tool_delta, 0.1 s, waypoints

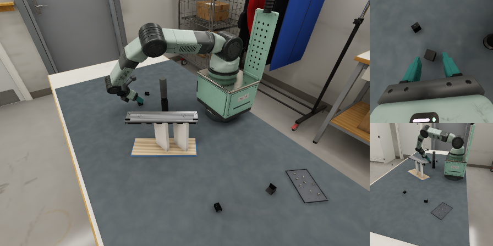R -284 666 1008, 31 76 57, 85 4 -53, 54. Camera 1482, 0 65 76, 100 0 0

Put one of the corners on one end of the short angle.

R506494506479478527490
